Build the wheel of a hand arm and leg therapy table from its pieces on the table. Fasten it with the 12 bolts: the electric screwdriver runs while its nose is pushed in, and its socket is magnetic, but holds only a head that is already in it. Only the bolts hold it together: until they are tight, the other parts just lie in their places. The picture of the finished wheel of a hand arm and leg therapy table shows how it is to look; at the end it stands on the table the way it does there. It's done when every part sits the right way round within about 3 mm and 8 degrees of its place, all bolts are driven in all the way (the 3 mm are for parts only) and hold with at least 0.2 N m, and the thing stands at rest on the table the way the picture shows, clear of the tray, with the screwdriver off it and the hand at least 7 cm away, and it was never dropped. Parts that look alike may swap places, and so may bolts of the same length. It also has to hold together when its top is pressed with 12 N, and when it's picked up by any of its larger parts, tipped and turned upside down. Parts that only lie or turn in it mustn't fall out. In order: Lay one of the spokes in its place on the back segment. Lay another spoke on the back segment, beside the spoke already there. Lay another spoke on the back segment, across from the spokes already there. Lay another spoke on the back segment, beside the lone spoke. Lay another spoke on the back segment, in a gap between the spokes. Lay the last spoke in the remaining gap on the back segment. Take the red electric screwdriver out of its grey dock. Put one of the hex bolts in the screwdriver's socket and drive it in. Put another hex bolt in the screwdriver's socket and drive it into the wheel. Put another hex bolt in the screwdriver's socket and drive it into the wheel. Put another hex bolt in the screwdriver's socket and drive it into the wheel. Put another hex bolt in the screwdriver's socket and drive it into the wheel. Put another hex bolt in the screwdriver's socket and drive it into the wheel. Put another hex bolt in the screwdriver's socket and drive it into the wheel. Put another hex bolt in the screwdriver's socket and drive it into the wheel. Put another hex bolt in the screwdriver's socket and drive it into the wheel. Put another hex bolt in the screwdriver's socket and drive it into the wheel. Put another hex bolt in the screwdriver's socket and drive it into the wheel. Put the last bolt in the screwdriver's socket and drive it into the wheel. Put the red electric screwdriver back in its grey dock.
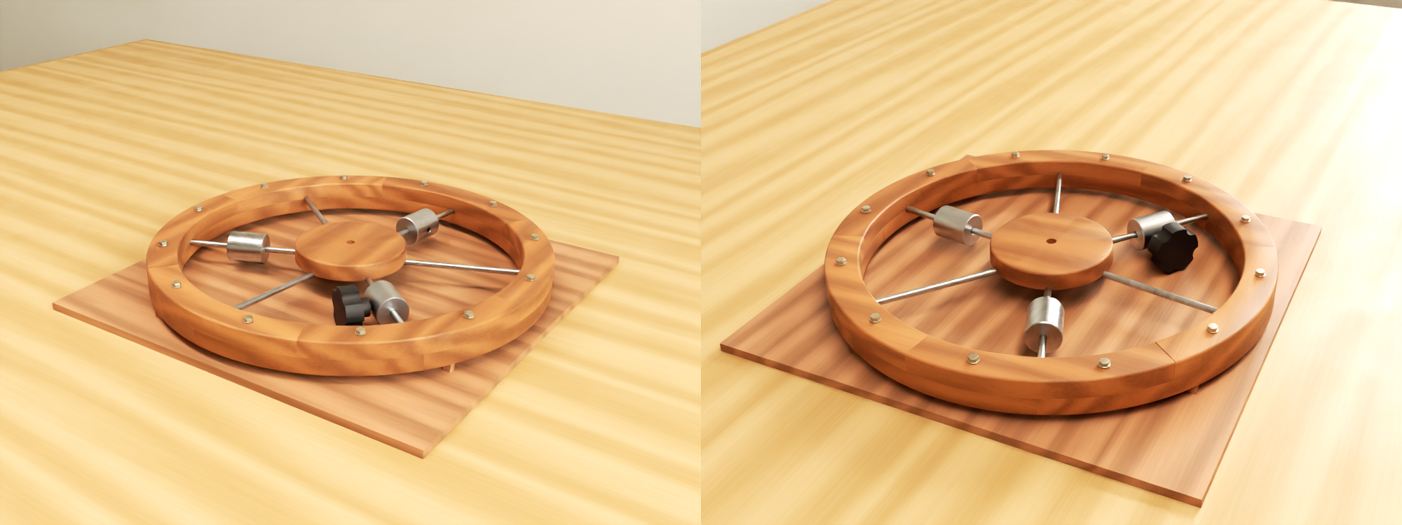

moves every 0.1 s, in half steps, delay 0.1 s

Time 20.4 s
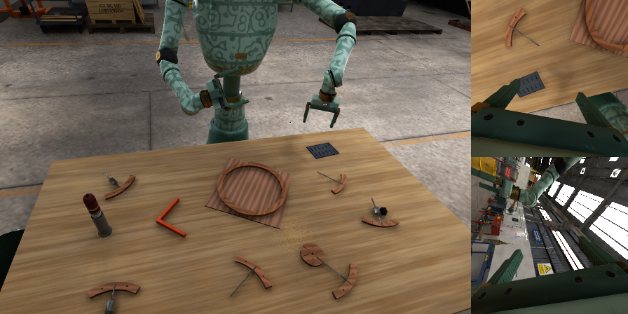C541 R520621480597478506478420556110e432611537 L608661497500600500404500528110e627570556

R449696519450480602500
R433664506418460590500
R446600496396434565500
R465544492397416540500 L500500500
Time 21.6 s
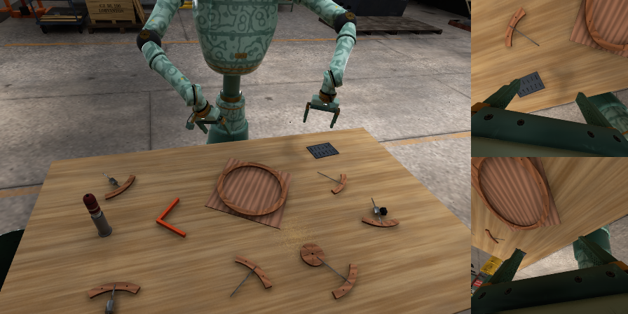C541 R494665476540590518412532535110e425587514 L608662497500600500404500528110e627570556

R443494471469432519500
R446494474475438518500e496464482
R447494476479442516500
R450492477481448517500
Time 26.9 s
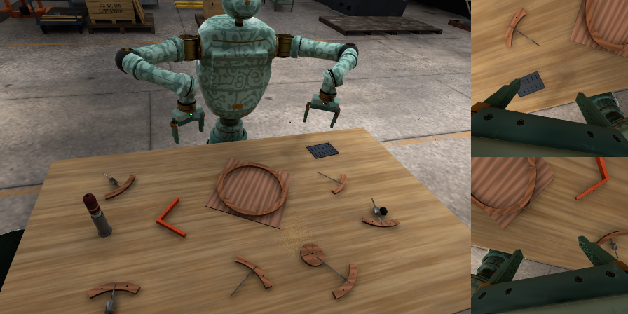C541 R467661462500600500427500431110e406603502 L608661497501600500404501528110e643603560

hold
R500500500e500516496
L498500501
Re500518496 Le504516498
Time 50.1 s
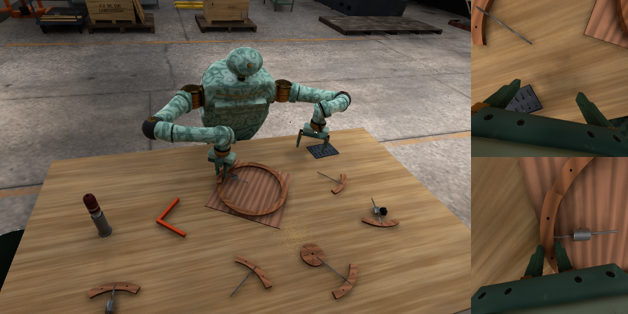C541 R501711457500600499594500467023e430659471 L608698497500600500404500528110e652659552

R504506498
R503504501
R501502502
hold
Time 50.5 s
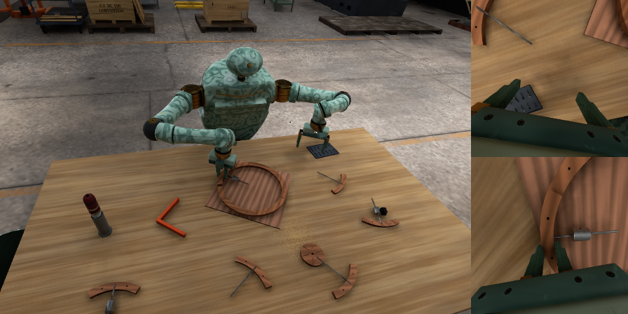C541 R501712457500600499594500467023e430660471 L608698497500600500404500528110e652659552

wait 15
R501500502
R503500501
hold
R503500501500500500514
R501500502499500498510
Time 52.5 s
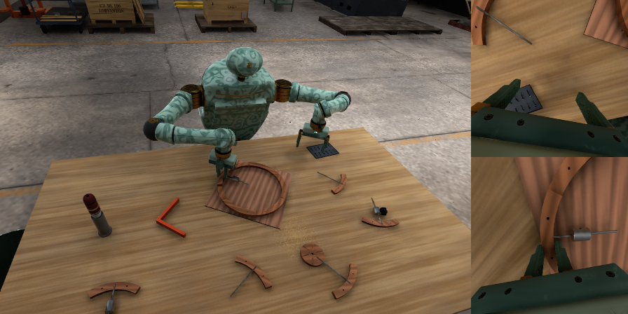C541 R501712457500600499594500467027e431660471 L608698497500600500404500528110e652659552

hold
R498502501
R500504500
R500506500
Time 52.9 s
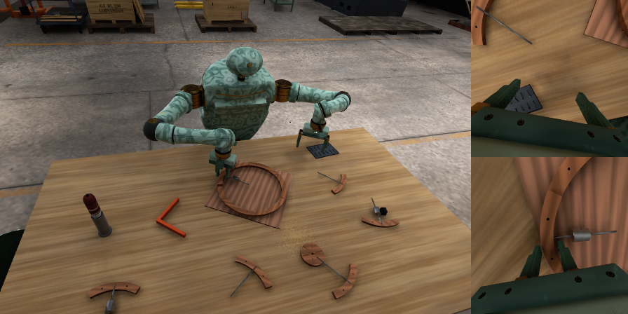C541 R502712457501600499595499467033e430661471 L608698497500600500404500528110e652659552

R498506501
R498504501
hold
R500500500500500500486
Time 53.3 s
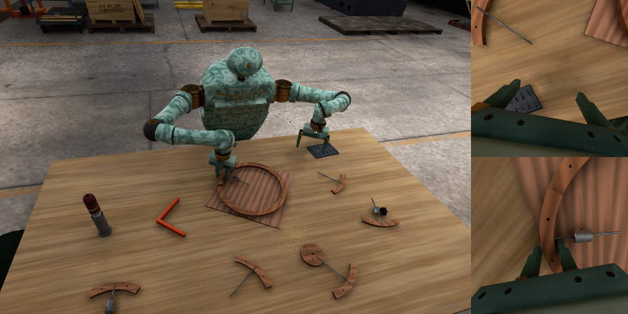C541 R501714457501600499594499467033e430661471 L608698497500600500404500528110e652659552

hold
R499498503
hold
hold
R501498502500500500495
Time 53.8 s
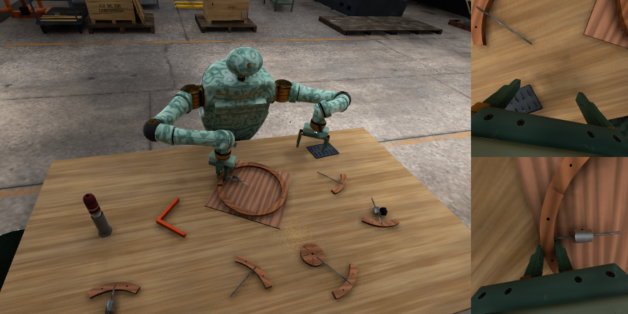C541 R501714457500600499594499467023e430661471 L608698497500600500404500528110e652659552

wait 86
R501498502500500500515
hold
hold
hold
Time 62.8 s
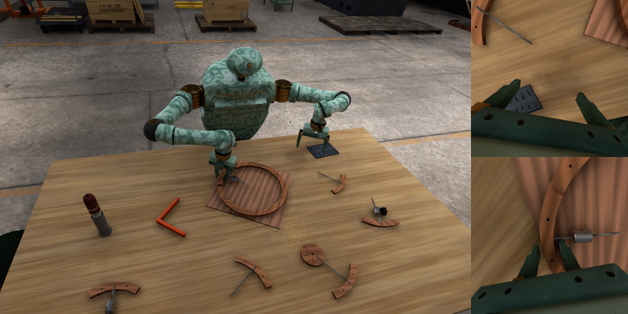C541 R502714457500600499594500467038e430661471 L608698497500600500404500528110e652659552

R498494501 L505498496500502500495
R498484501 L511498486500506500500
R497466499 L522500470500510500487
R497450499 L535500451500516500500
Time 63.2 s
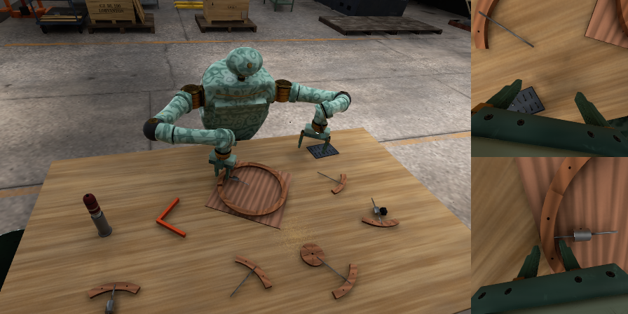C541 R501710457500600499594499467038e430659471 L610698493500600500405500532092e652659550

R498442501 L545500435500520500486
R500440500 L553500423500524500500
R500448500 L558502419499526498486
R499462503 L560500420497526499500
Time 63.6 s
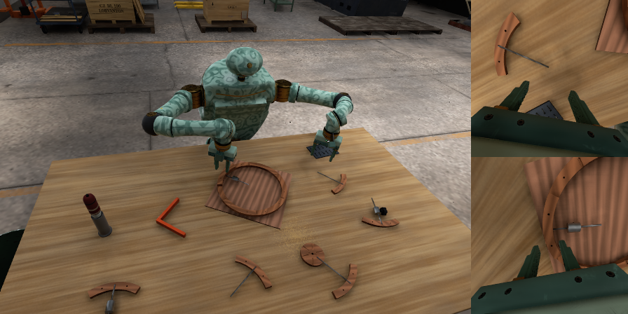C541 R501698457500600499594499467038e430652471 L622698478500600501412499548064e649657543

R499476503 L560500420497526499486
L560498415497526499500
L556506420497524499492
L544520434497520499500
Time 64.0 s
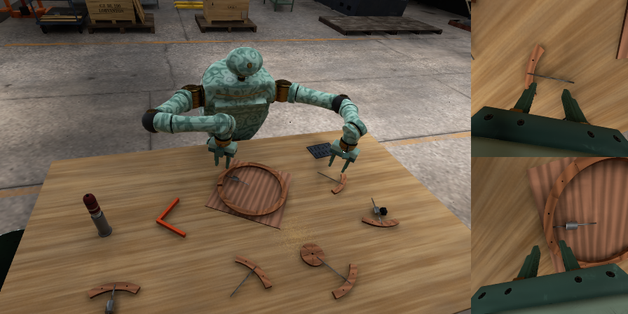C541 R501695457500600499594499467038e430650471 L635699460499600501423499563042e643654531

L531536453499514498500
L517546470499508498500
L508548483497504499500
L502536495
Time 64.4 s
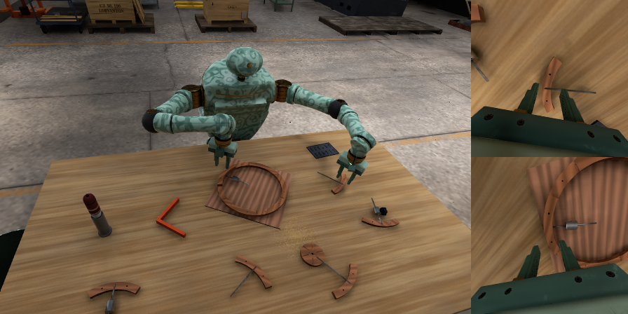C541 R501695457500600499594500467038e430650471 L639708453499600501427499569042e639658524

L498522501
R499498503
hold
hold
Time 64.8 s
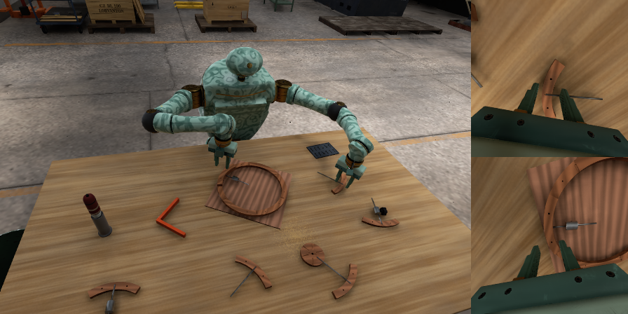C541 R501695457500600499594499467038e430650471 L639711453500600500427500569042e639660525

L501498502
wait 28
L500504500
L501514502
L501524502
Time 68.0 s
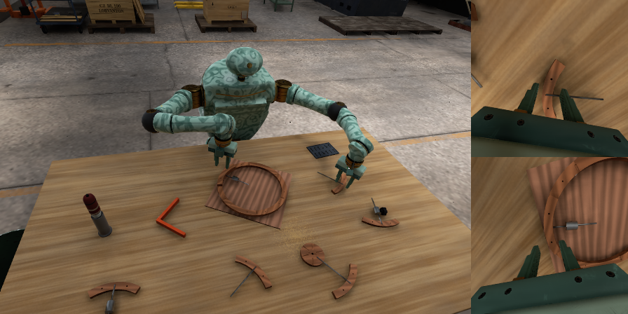C541 R501695457500600499594499467038e430650471 L639713453500600500427500569042e639661525

L502530499
L501526497
L499514498
L500504500
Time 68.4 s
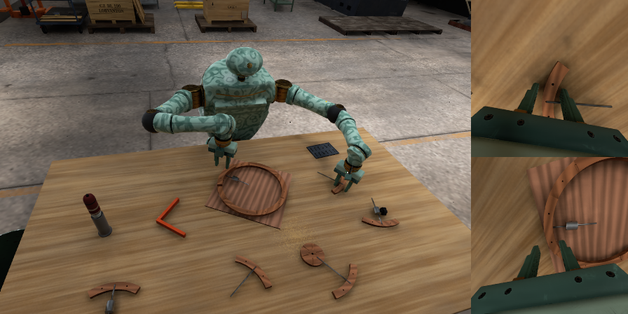C541 R501695457500600499594500467038e430650471 L640718452500600500428500569042e639663525

hold
hold
L499498503499502498460
L499498503499500498460
L501498502500500500460
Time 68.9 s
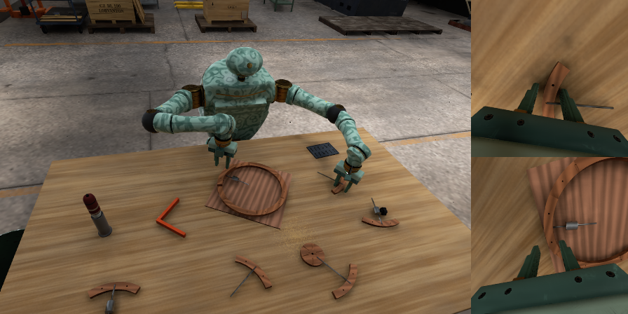C541 R501695457500600499594499467038e430650471 L639718452500600500428500569040e639663525

hold
hold
hold
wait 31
R503494501500500496500 L501492502
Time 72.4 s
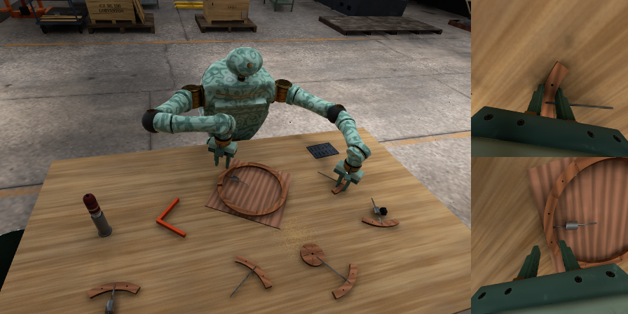C541 R501695457500600499594499467038e430650471 L640718452500600500428500569022e639663525

R509488500502500490500 L501482502
R515478504505500482500 L498466501498498501500
R520470504506500475500 L494454501499498503500
R521466503508500470500 L479444503500492509500
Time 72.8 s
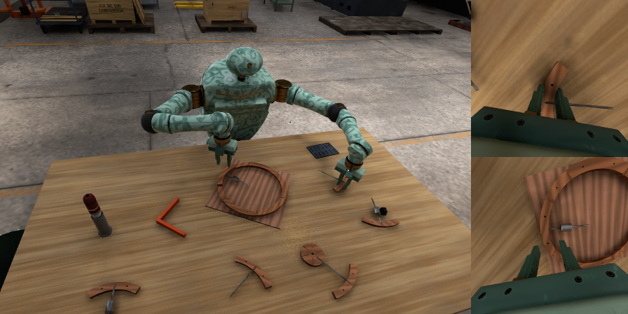C541 R504692457510599502594491467038e429651472 L640714452500600499427500569022e639662525

R522464501509502467500 L460442503499484518500
R525462502510502465500 L438444504500476529500
R527460501509502463500 L418446504500470538500e507510506
R527458501509502463500 L407446503499466542500
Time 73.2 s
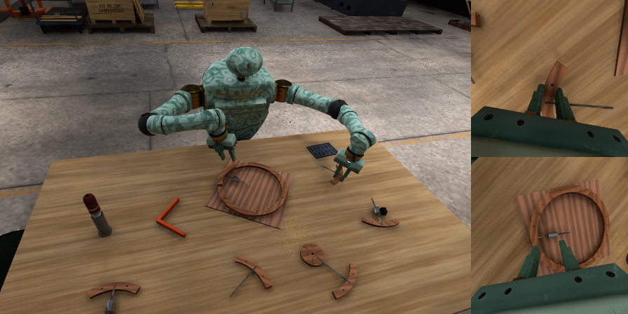C541 R509683457538592509588468464038e424658473 L627700453480598497418485556022e640658526

R528456503512500464505 L403446500501464546500
R524454504510500465500 L404442502504466547500
R521456503509502463500 L404440502508466547500
R522458501509502463497 L406440501510468546500
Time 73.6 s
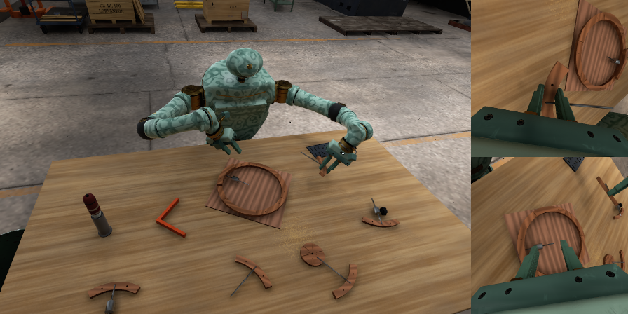C541 R515673458561578516576448460043e422664474 L606688453451587490416456532022e640663526

R522456499510500465500 L408440500511468548500
R522456501510500465500 L410440499513472549500
R522454501509502463500 L405440499516474550500
R524452500509502463500 L402440501519476551500
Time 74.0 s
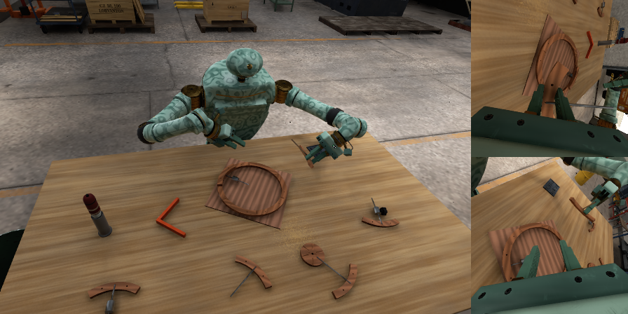C541 R520664457579557520560433455040e421670475 L586675452427566484432427509022e638671525

R526450499510500465500 L402438503521478550500
R525452502510500465500 L408438505521480552500
R523452503509502463504 L410438506523482551500
R521452502509502463500 L412436505523486551500e454560477
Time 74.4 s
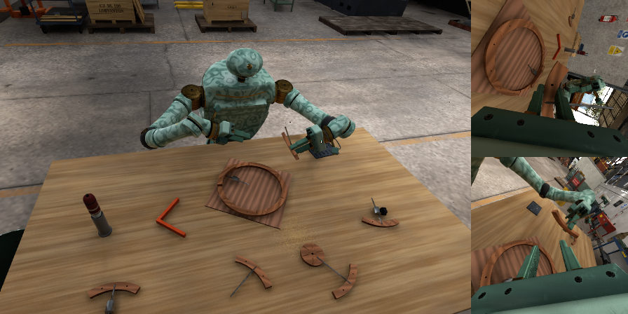C541 R524655457590536523543425450040e423675475 L568664452411542480459409490022e634679522

R518454501510500465500 L416436503525490550500
R518458501509500467500 L419442502524492548500
R516460501508502470500 L426448501522492543500
R512470501505500478500 L445462501515494533500
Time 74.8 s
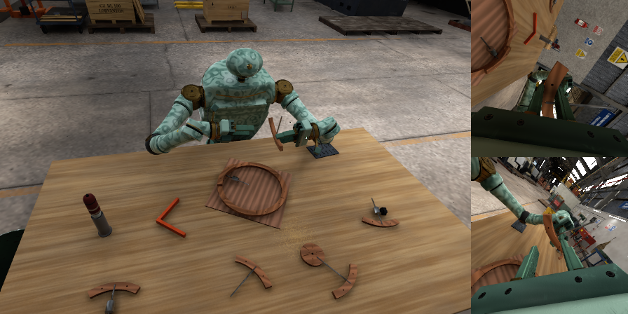C541 R529644457597508524520420443044e428685475 L549649453403510478498405469022e622692515

R505480502504500485500 L463474501511496524500
R503490501503500492503 L482486499
L494496501502500504500
R501498502499500498496
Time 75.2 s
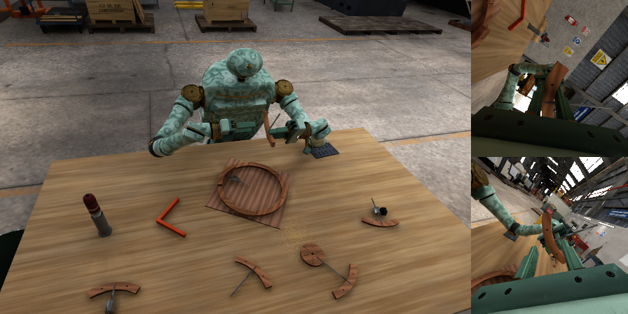C541 R529641457597500524515420441047e430688475 L544646452403500477508407464022e617695514

hold
hold
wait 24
R506500504
R519500509
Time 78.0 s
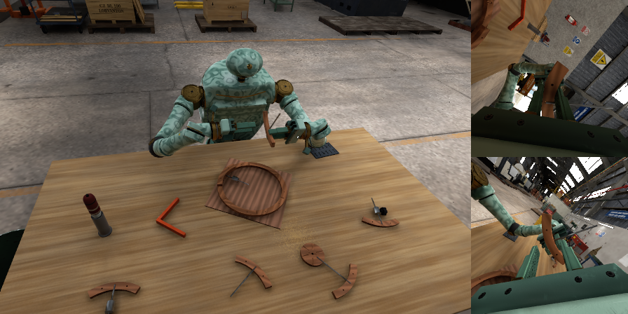C541 R530641457597500524514420442042e431688475 L544646452403500477508407464022e617696514

R534500513
R549500517498502501500
R555500519
R542500516
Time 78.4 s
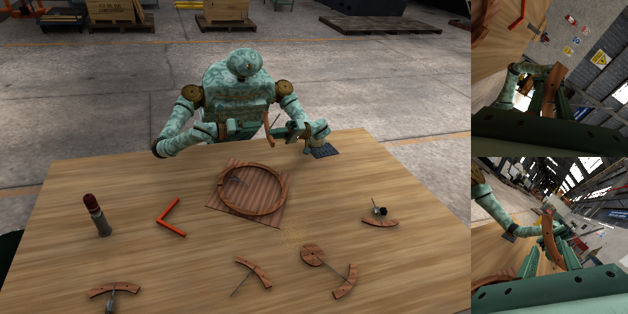C541 R537642459597500524514420442042e435688474 L544646452403500477508407464022e617696514

R527498512
R514498507
hold
hold
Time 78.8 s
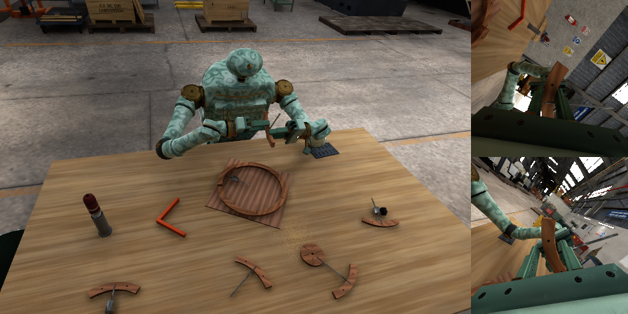C541 R544642462597500523514420442042e439687472 L544646452403500477508407464022e617696514

R500500500500500500460
R500500500500500500460
R499498503500500500460
hold
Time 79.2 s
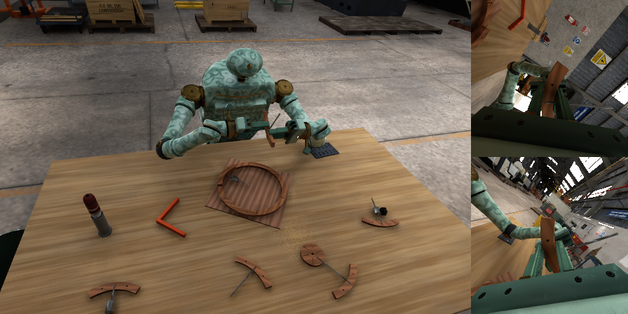C541 R544642461597500523514420442022e439687472 L544646452403500477508407464022e617696514

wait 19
L500498500500500500521
hold
hold
hold
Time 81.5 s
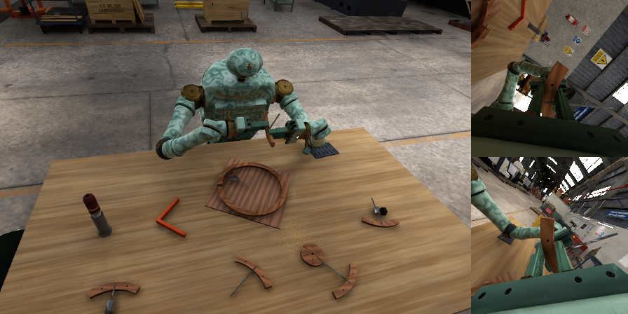C541 R544642461597500523514419442022e439687472 L544646453403500477508407464022e617695514

hold
hold
hold
R497498499 L501498502
R495498498 L506498504
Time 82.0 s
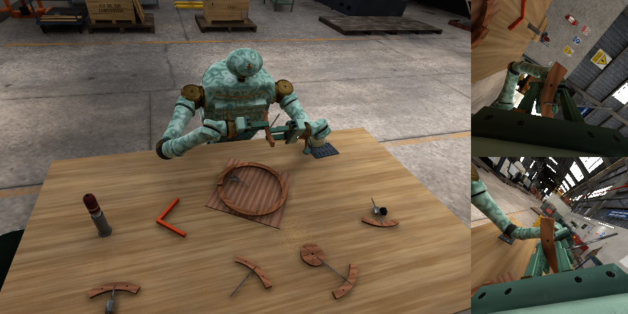C541 R544642461597500523514420442022e439687472 L544646452403500477508407464043e617695514

R493498499 L520498506
R491500500 L535498510
R490506502502500505500 L554496517
R490516507507502515500 L567494522
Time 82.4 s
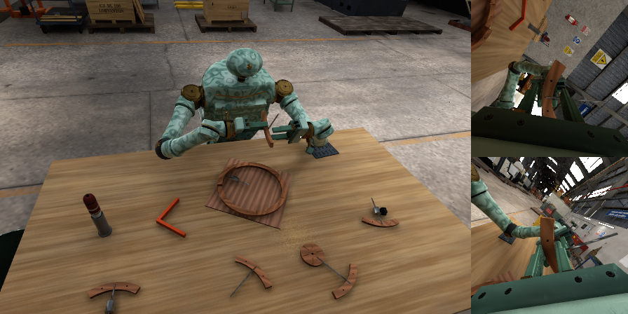C541 R542642461597500523514420442022e438687472 L548646453403500477508407464043e620695516

R496530515512504525500 L575490525
R501542522517504536500 L577488529
R503550525521506546500 L571488529
R502556530523508551500 L564488530e526498528
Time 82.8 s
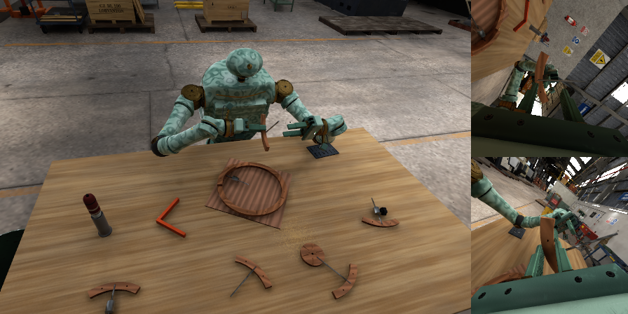C541 R541648463596516522526429435022e434683472 L564644459403500477508407464043e628694523

R499562531522512554500 L547490525
R497564532522516554500 L530494517
R496562530519518551500 L513496509
R496562530517520552500
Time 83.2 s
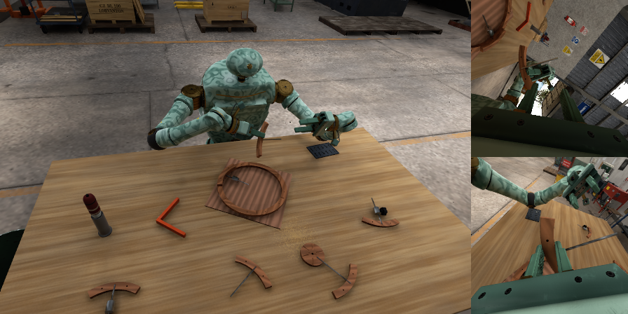C541 R541662470586548519543455422022e433671470 L574643464403500477508407464043e633694528

R496558530517524552500
R495556528515526552500
R495556528512528551500
R494556529509530549500
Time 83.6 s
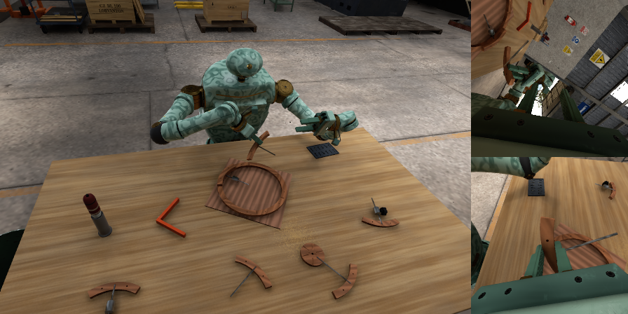C541 R540677476561578513539485409022e441659467 L575643464403500477508407464043e633693528

R494554529507532549500
R494552529504532548500
R492550530502532548500
R489552529499534547500
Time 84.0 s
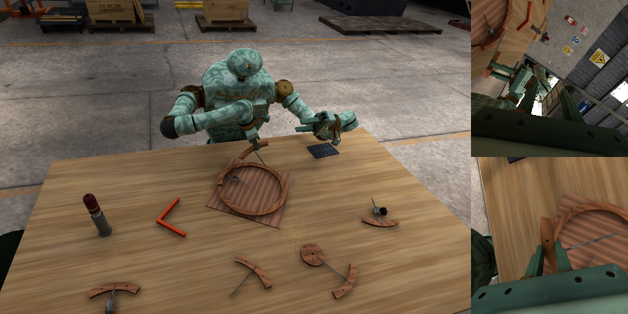C541 R539689483531595506518501402022e455650466 L575643464403500477508407464043e633693528

R491550524497532541500
R493550519497526532500
R497546512497516521500
R498542505499510512500
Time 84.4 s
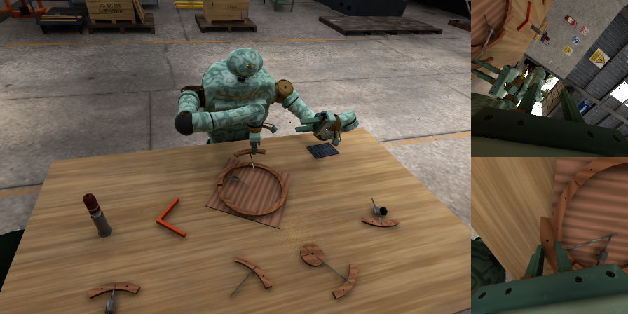C541 R537701487503600501496501400022e467648466 L575643464403500477508407464043e633693528

R498532501500504504500
R497520499501500502500
R499510498
hold
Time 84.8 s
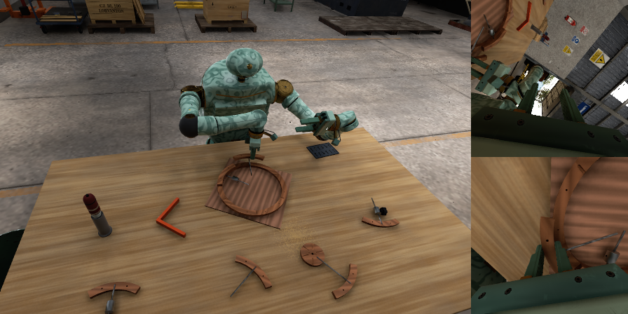C541 R537707487499600501493501400022e468650466 L575643464403500477508407464043e633693528

hold
hold
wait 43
R501498497
R500500491498500501500
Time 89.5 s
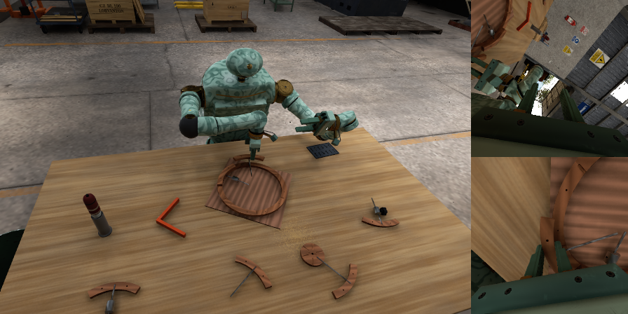C541 R537707487499600501493501400022e468651466 L575643464403500477508407464043e633693528

R501502484
R502506481
R502508486
R500512491
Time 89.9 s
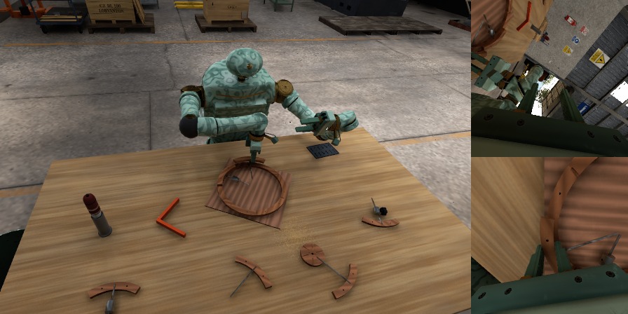C541 R538708483499600500493500400022e468651466 L575643464403500477508407464043e633693528

R498512495
R498510495
R498508495
R498506496
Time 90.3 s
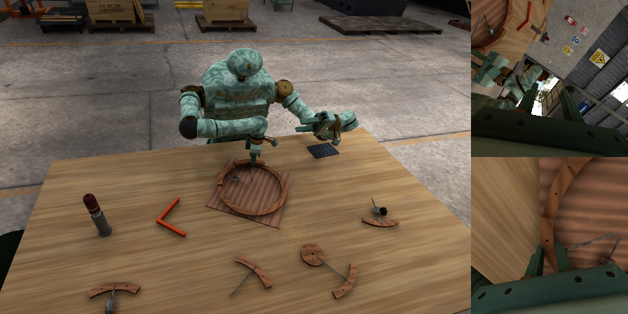C541 R538711482499600500493500400022e468652466 L575643464403500477508407464043e633693528

R498506501
R498504501
hold
R500500500
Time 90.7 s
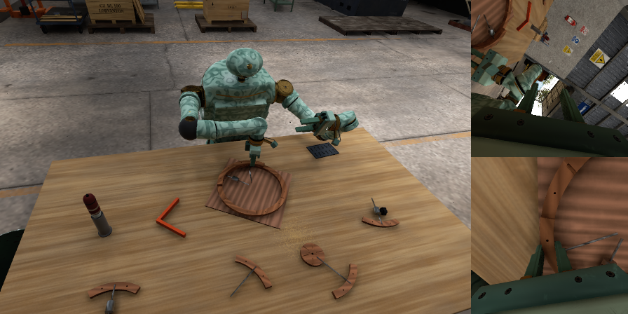C541 R537712481499600500493500400022e467653466 L575643464403500477508407464043e633693528

hold
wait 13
R499498503500500500514
R499498503500500500511
hold
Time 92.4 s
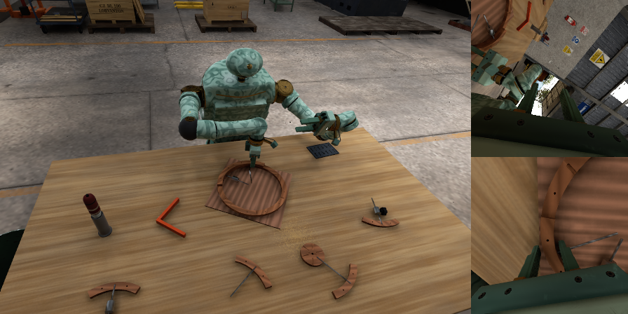C541 R538712481499600500493500400036e467653466 L575643464403500477508407464043e633693528

R500502500
R501506502
R499506503
R499506503
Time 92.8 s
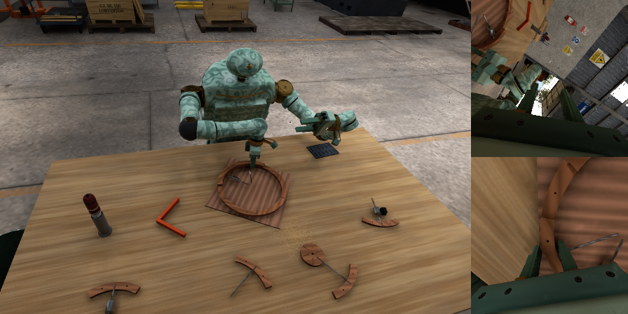C541 R538713481499600500493500400033e467654466 L575643464403500477508407464043e633693528

R499506503
hold
hold
R500498500500500500485
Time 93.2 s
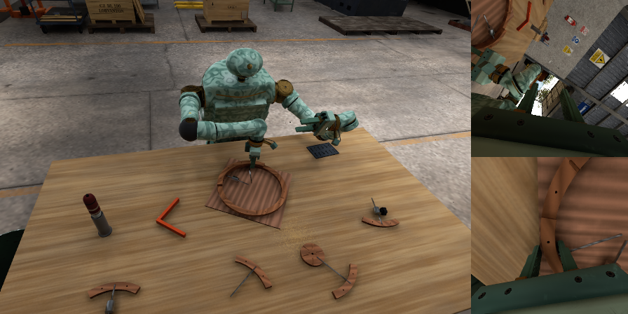C541 R538714482499600500493500400033e468654466 L575643464403500477508407464043e633693528

hold
hold
hold
R501498502500500500494
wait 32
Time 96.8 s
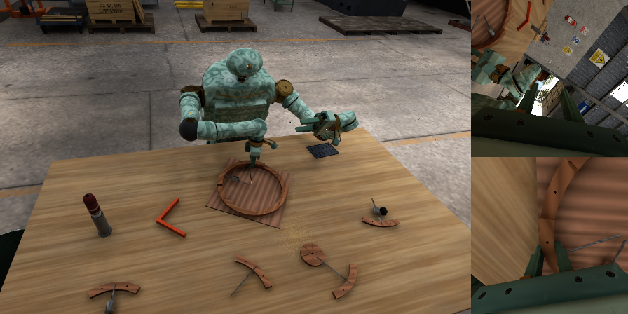C541 R538714481499600500493500400023e468654466 L575643464403500477508407464043e633693528

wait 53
R499498503500500500515
hold
hold
hold
hold
R500492500
